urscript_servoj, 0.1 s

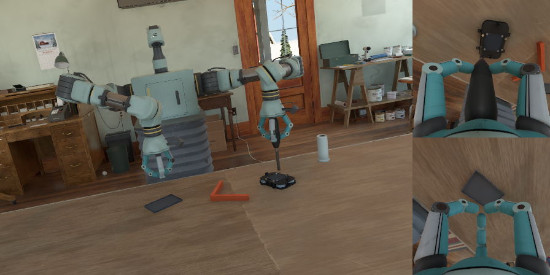R joints 107 18 -117 101 -100 79 -74, 479 -62 861, 0 -1 -100, 61 -79 1, 12, tips 0 -14 133, 12 7 133, -12 7 133. L joints 98 63 -95 107 -122 111 -17, 455 360 908, -1 -1 -100, 91 -41 0, 30, tips 0 24 132, 21 -11 132, -19 -10 132. Torso joints 287. Base. Camera 1581 8 1247, -97 9 -24, 13 98 -15
servoj([1.8664, 0.3206, -2.0341, 1.7646, -1.7464, 1.3811, -1.2877]) # right
rq_move(234) # right
set_thumb([0.000, -0.014, 0.133]) # right
set_index([0.012, 0.007, 0.133]) # right
set_middle([-0.012, 0.007, 0.133]) # right
servoj([1.7167, 1.1053, -1.6528, 1.8635, -2.1214, 1.9440, -0.2968]) # left
rq_move(202) # left
set_thumb([0.000, 0.024, 0.132]) # left
set_index([0.021, -0.011, 0.132]) # left
set_middle([-0.019, -0.010, 0.132]) # left
set_torso([0.287])
set_base([0.000, 0.000, 0.0000])

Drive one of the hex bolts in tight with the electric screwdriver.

set_index([0.011, 0.007, 0.132]) # right
servoj([1.6989, 1.1112, -1.6533, 1.8646, -2.1255, 1.9251, -0.2913]) # left
rq_move(228) # left
set_thumb([0.000, 0.016, 0.128]) # left
set_index([0.008, -0.001, 0.122]) # left
set_middle([-0.011, -0.004, 0.126]) # left
